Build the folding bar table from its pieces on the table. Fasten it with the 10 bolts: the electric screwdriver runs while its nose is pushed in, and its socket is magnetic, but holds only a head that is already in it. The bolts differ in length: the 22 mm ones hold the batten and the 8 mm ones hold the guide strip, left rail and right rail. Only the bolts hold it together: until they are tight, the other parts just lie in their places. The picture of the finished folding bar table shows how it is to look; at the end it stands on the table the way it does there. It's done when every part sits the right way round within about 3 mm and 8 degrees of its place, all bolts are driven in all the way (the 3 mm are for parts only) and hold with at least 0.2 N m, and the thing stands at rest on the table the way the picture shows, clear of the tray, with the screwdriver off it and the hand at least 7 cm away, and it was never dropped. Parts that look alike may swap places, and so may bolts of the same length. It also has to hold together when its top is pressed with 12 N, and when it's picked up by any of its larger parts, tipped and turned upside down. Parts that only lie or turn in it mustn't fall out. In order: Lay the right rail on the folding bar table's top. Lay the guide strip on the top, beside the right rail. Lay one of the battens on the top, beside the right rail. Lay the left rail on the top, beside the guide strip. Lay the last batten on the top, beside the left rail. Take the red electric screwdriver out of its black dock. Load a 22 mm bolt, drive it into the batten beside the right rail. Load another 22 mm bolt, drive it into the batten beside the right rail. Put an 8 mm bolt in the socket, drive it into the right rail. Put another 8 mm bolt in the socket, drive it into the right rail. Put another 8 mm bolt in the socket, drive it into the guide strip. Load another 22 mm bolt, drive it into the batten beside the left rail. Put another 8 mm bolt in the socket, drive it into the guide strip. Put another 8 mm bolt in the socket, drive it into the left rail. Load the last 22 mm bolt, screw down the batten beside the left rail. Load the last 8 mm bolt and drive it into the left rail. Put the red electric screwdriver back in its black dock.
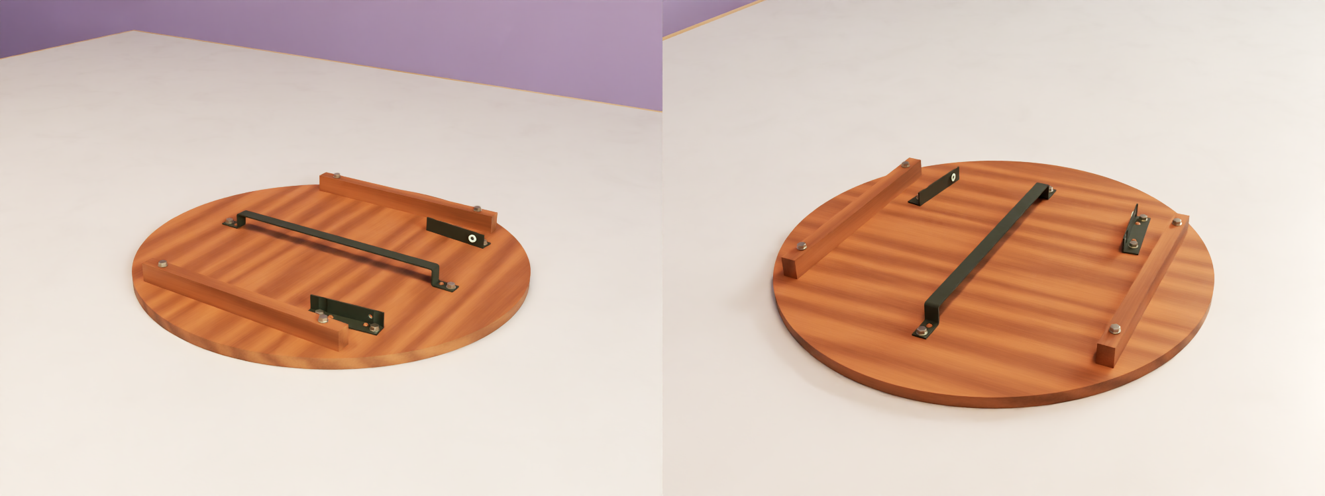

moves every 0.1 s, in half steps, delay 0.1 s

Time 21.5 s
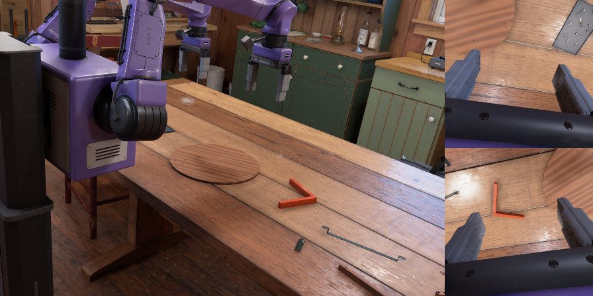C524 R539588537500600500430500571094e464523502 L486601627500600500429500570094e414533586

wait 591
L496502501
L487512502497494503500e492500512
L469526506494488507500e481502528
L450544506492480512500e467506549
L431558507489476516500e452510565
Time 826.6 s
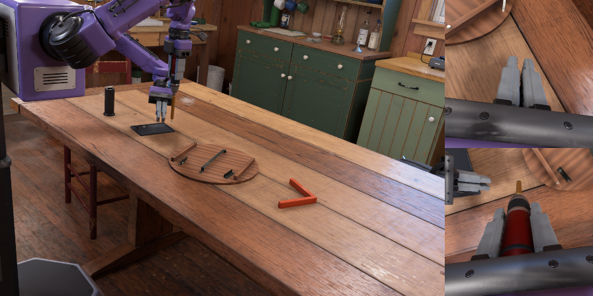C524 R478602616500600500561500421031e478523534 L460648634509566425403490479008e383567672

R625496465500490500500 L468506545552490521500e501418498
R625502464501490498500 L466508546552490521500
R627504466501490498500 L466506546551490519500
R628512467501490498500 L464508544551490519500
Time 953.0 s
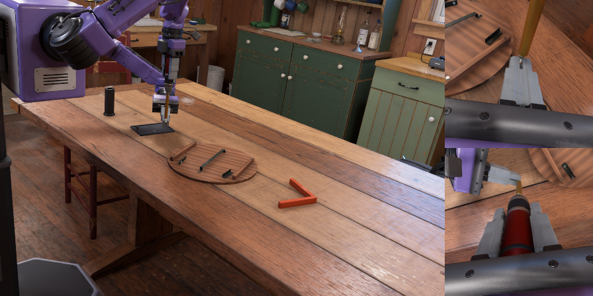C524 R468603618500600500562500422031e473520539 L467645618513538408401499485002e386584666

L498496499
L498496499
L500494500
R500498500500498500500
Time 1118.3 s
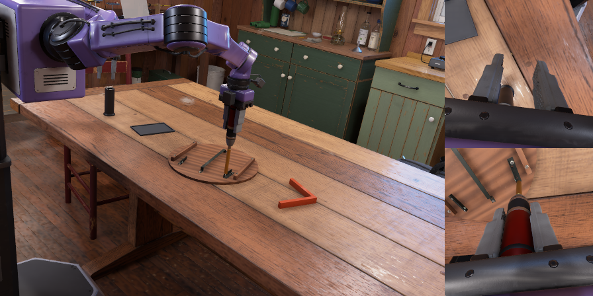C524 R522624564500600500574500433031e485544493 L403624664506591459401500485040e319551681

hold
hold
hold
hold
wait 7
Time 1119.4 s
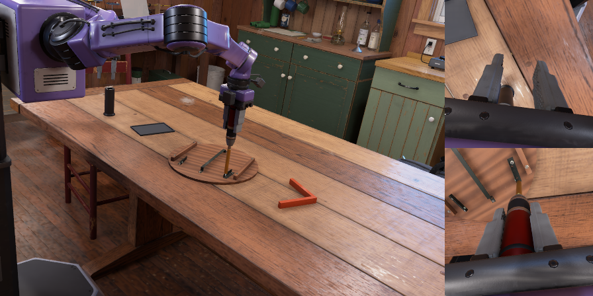C524 R522624564500600500574500433031e485544493 L403624664506591459401500485040e319551681

hold
hold
hold
hold
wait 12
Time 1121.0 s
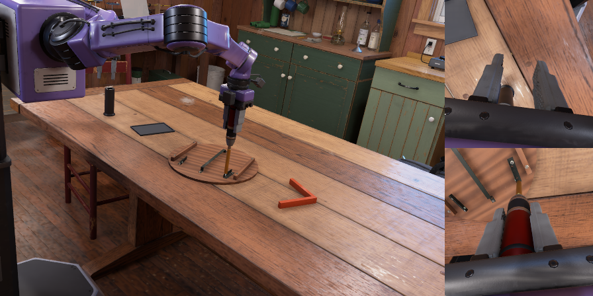C524 R522624564500600500574500433031e485544493 L403624664506591459401500485040e319551681

hold
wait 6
R500500500
R502504501
R502506501
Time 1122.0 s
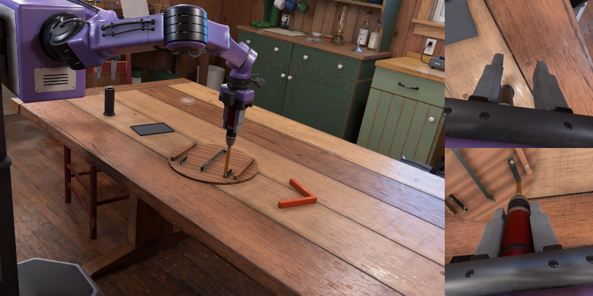C524 R523625564500600500574500433031e485544493 L403624664506591459401500485040e319551681

R500506500
R500504500
R500502500
R500502500
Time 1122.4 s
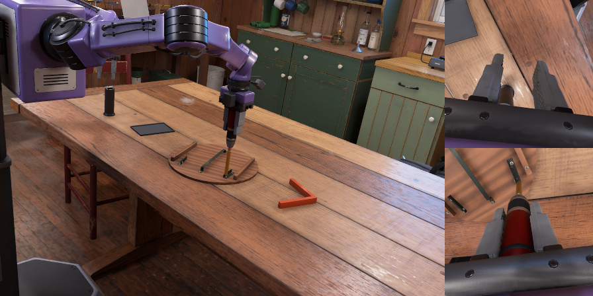C524 R523626564500600500574500433031e485544494 L403624664506591459401500485040e319551681

R500502500e502508499
hold
R500500500
hold
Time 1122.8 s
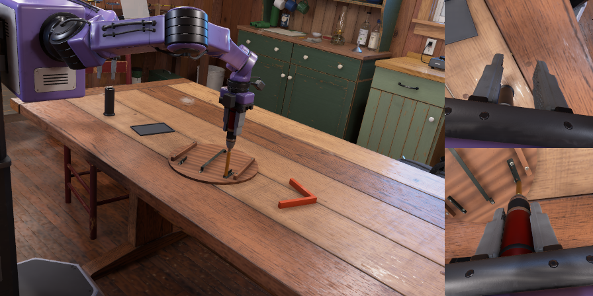C524 R523627564500600500574500433031e485545493 L403624664506591459401500485040e319550681

hold
hold
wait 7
R498500499
hold
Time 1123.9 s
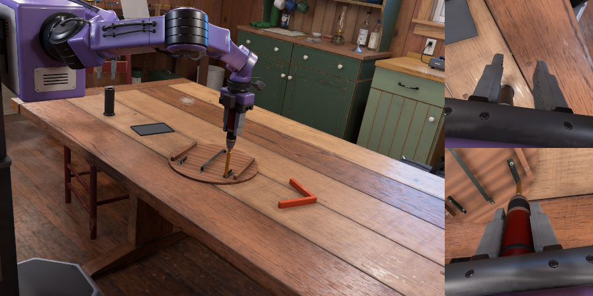C524 R523627564500600500574500433031e485545493 L403624664506591459401500485040e319550681

R498502499
R500504500
R500504500
hold
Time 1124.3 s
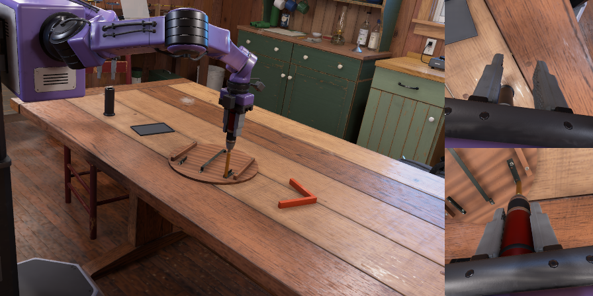C524 R523628564500600500574500433031e485545494 L403624664506591459401500485040e319550681

R500502500
hold
hold
R501504498
hold
hold
hold
R500504500
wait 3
R501504498
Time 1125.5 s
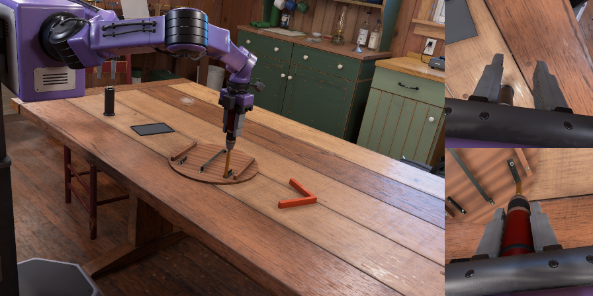C524 R523628564500600500574500433031e486545494 L403624664506591459401500485040e319550681

hold
R501506498
hold
hold
hold
R500506500
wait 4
R501506498
hold
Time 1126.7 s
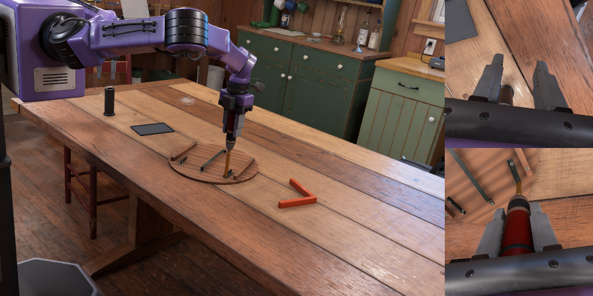C524 R523628564501600500574500433031e486545494 L403624664506591459401500485040e319550681

R501508498
hold
hold
hold
